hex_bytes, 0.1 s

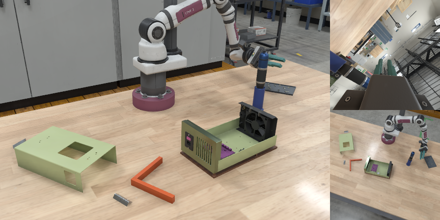R 435 410 1246, 51 -10 -86, 53 -75 40, 14. Camera 583, 0 44 90, 100 0 0

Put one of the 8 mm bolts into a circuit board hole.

86A80E7A07B389274CD4B
